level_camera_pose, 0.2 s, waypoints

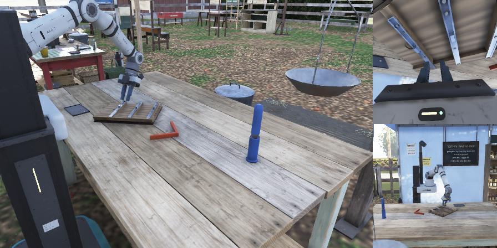R -328 482 1314, -23 87 -43, 90 3 -42, 25. Base. Camera 578, 0 44 90, 100 0 0
R418621579477587457590503458025 B500500500

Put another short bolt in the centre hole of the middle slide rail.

R406621580468580449586502449025
